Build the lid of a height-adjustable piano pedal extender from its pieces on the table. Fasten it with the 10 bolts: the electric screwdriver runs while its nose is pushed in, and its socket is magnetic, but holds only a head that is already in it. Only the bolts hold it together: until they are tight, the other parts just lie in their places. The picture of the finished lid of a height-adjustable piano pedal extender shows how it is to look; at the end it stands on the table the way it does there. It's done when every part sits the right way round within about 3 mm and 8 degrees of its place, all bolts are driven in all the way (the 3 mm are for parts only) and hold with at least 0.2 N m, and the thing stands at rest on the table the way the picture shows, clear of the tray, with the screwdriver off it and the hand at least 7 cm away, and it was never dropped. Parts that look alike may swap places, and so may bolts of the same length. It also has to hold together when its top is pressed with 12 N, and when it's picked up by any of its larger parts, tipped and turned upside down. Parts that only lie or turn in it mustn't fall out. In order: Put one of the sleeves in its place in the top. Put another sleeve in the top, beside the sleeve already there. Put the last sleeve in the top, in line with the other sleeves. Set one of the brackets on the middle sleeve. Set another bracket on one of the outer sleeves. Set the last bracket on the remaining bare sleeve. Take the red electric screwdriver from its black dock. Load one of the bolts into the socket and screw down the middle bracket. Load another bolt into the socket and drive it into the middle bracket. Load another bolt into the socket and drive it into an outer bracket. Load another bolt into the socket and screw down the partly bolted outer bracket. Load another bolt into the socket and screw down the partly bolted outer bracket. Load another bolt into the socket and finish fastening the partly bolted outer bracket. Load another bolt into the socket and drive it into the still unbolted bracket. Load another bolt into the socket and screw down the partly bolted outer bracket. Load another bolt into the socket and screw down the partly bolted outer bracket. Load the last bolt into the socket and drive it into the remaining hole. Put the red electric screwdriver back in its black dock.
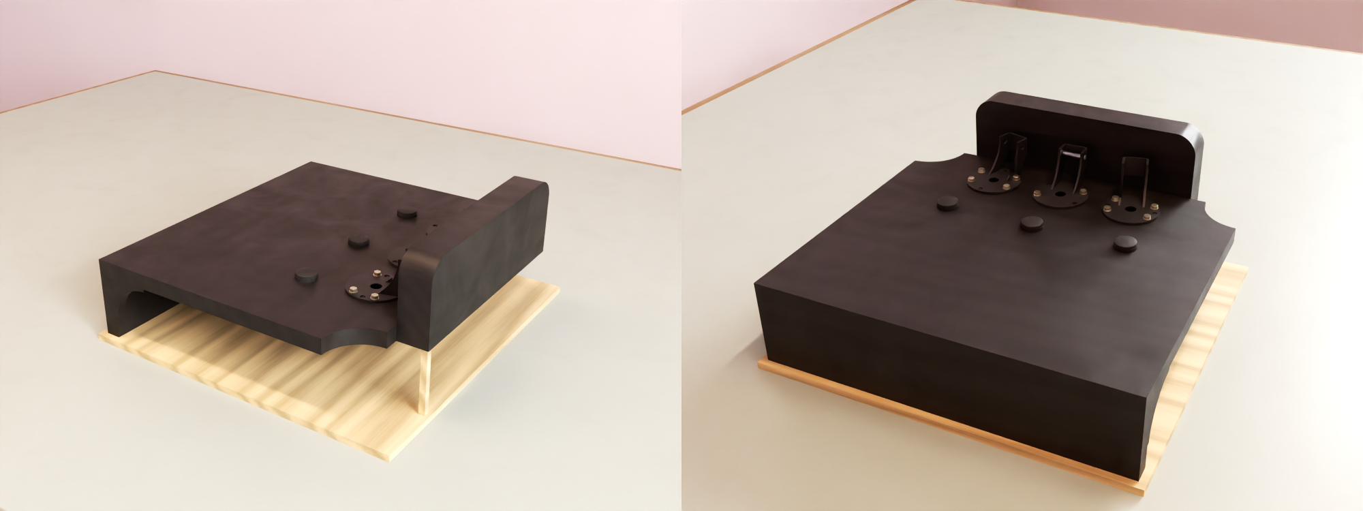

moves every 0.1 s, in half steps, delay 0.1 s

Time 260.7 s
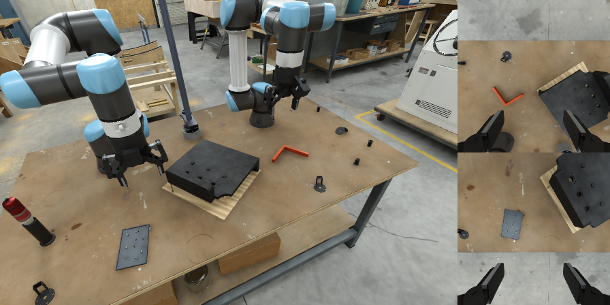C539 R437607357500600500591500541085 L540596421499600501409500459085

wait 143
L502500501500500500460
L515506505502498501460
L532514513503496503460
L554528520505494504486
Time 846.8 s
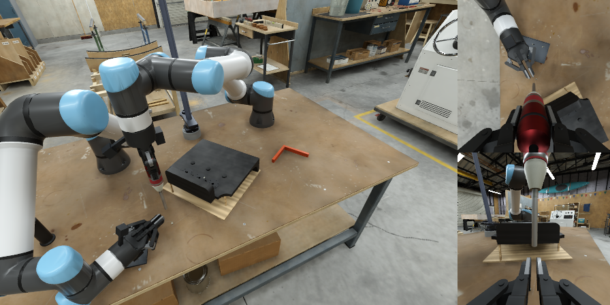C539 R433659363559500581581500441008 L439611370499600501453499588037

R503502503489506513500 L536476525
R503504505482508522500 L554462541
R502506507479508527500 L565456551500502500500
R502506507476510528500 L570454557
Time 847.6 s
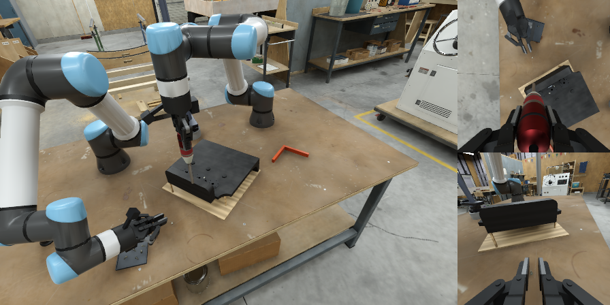C539 R434662365560543568572509431014 L466596389499600500455499589037

R502506507474510529500 L586458560
R502508507474510529500 L587464562
R501508509475510530500 L585470562501502498500
R501506509475510530500 L582472557
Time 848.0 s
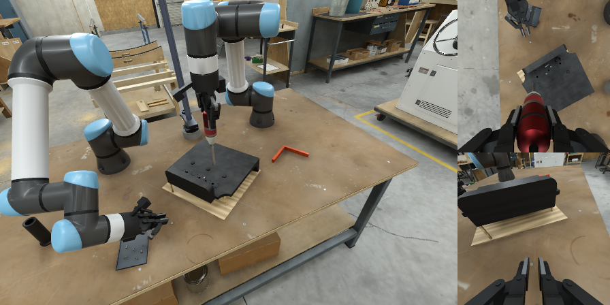C539 R435664367552566554564511424014 L485589402499600500455499589037

R500506506475510530500 L579476553
R500504506474510529500 L583480555
R500506506474510529500 L586482558500502500500
R502506507475508530500 L587484562
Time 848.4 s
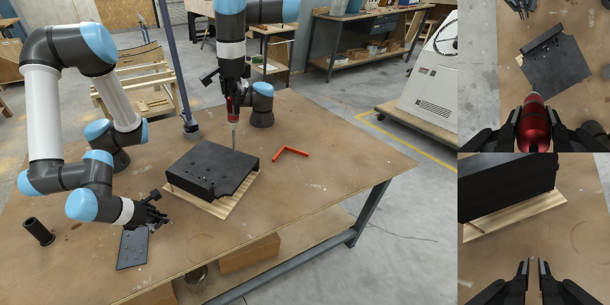C539 R435665368539584537556510418014 L503585414498600500456499590037

R503506509475508530500 L586486564501502498500
R502506507475510530500 L586490560
R502508507475510530500 L584494557
R500506506475510530500 L582500558503502499500
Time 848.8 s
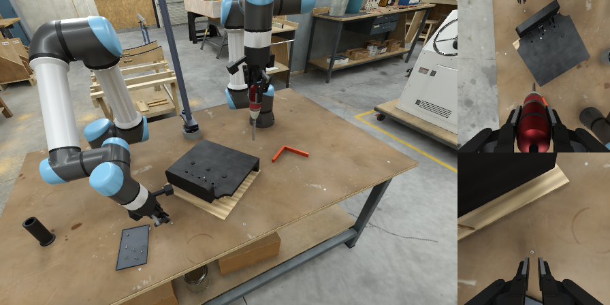C539 R435667369522596519548507413014 L521583427498600500457500590037

R499504508476508528500 L581504560
R500504506479508525500 L582508563
R501502503483506520500 L582510563
R501502503487504515500 L583512561501502498500
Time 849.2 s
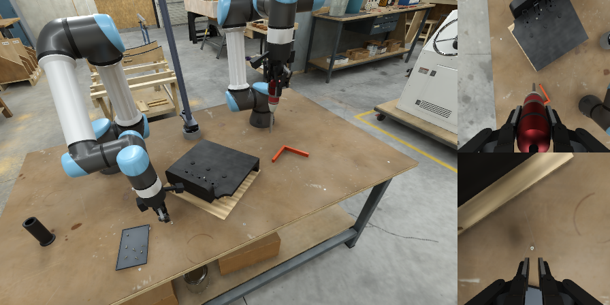C539 R435667371505600503542501409014 L539585441498600500458499591037

R499502502492502510500 L579510555
L568508548
L555506537
L536506526
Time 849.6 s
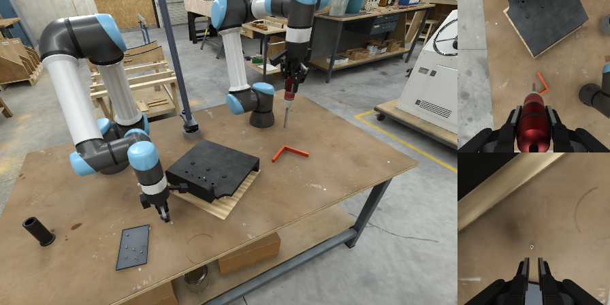C539 R435668371500600500541500409014 L554588451498600500459499591037

L520502515
L509500505
hold
L500498500
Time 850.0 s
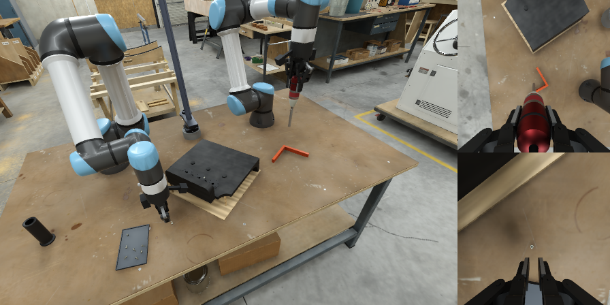C539 R435668371500600500541500409014 L557588453499600500459499591037

hold
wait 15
R503502503
R508512507
R514522509
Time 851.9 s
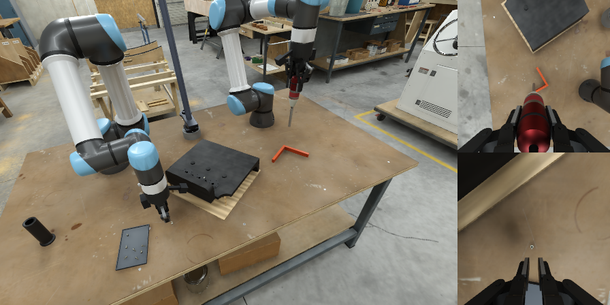C539 R436668371500600500541500409014 L557588454499600500459499591037

R515526511
R514524509
R508520507
R505516504
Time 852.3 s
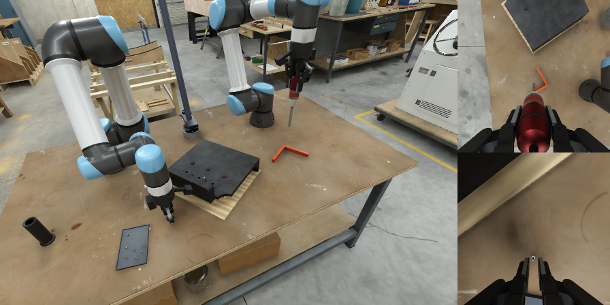C539 R439673373500600500541500409014 L557588454499600500459499591037

R502514501
R500514500
hold
hold
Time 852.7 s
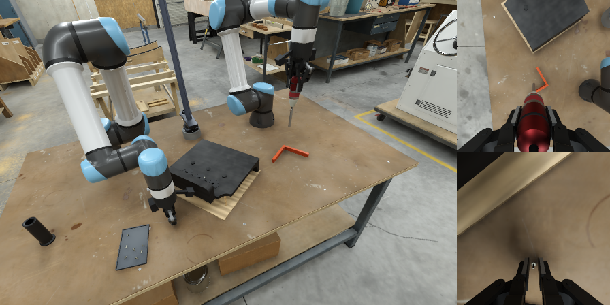C539 R439676373500600500541500409014 L557588454499600500459499591037

R500500500500500500495
R500500500
hold
hold
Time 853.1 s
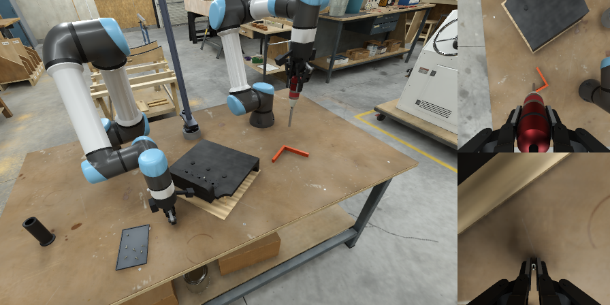C539 R439676373500600500541500409008 L557588454499600500459499591037

R500500500500500500492
hold
hold
hold
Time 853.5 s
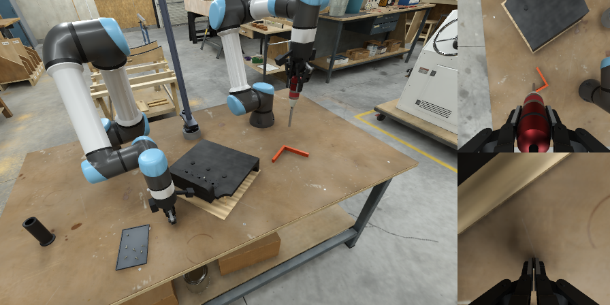C539 R439676373500600500541500409002 L557588454499600500459499591037

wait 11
R500496500
R500484500
R498472499501500498500
R489472494502500492500
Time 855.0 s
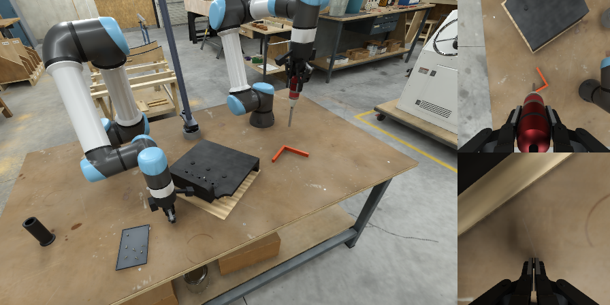C539 R439673373501600500541500409002 L557588454499600500459499591037

R478478489508500484500
R468488481513500475500
R461496477514500469500
R458502476518500466500
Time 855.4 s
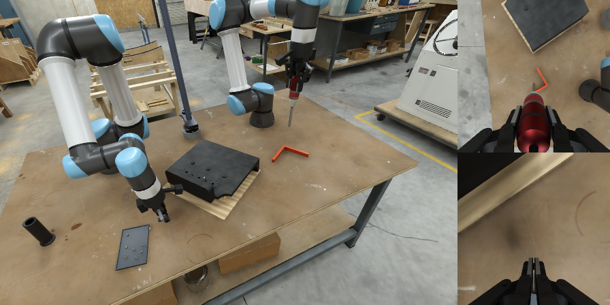C539 R433670370517598507541500409002 L557588454499600500459499591037

R458500474518500466500
R458498476516500465500
R456496475516500465500
R454498474516500465500
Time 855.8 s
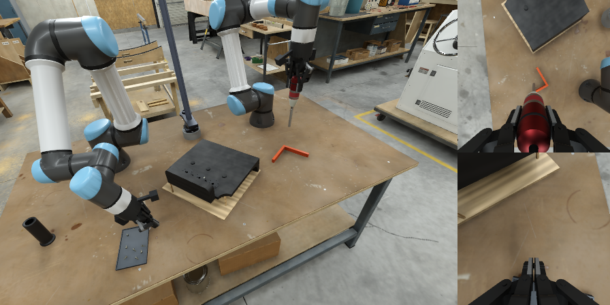C539 R423670364542589519541500409002 L557588454499600500459499591037

R454500474518500466500
R455500477517500468500
R459500478516500470500
R465500480514500471500
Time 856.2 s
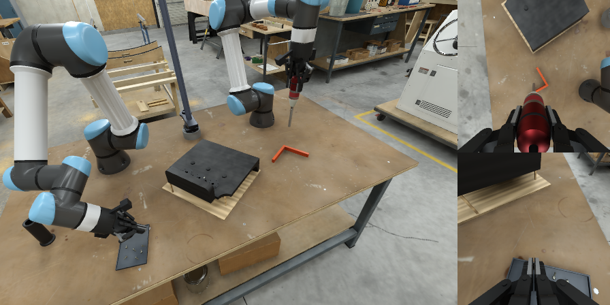C539 R414670359562573528541500409002 L557588454499600500459499591037

R471500480510500476500
R479506487508500484500
R489512494505498491500
R495514496
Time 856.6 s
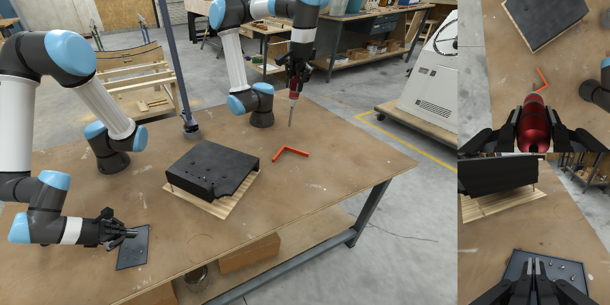C539 R409671356572562532541500409002 L557588454499600500459499591037

R498514499503500499500
R498514499
R500514500
R502512501
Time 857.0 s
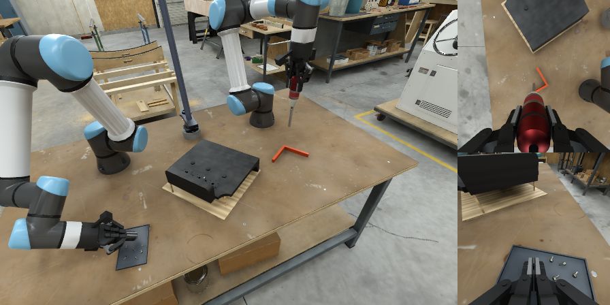C539 R409674356572561533541501409002 L557588454499600500459499591037

R502510501
hold
hold
hold
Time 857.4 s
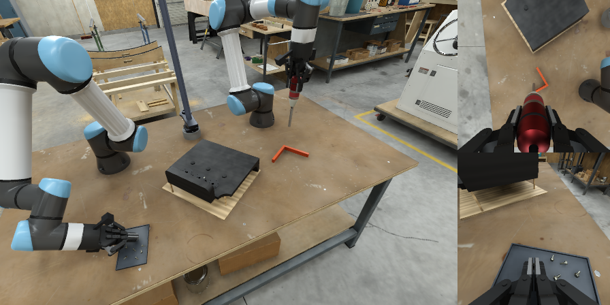C539 R409675356572561533541501409002 L557588454499600500459499591037

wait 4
R500500500498500499514
R500500500498500499508
R500500500500500500500
hold
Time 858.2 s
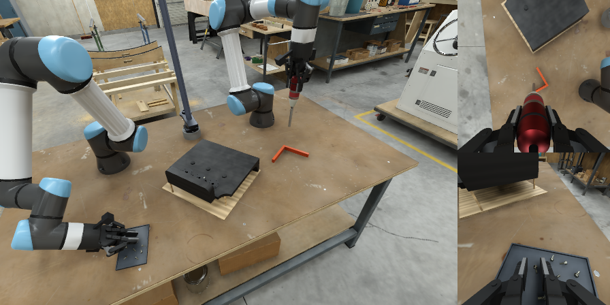C539 R409675356572561532541500409014 L557588454499600500459499591037

hold
R498492499
R496482499
R492472498
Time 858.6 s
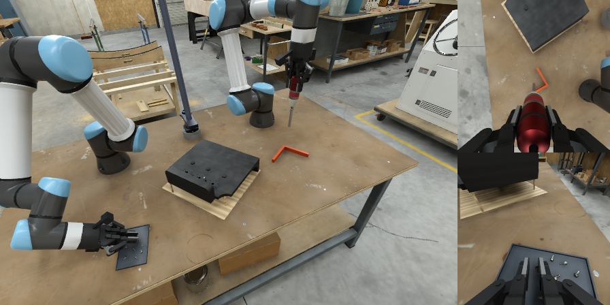C539 R409673356572561532541500409014 L557588454499600500459499591037

R491468495
R491470495
R491478495
R493488496
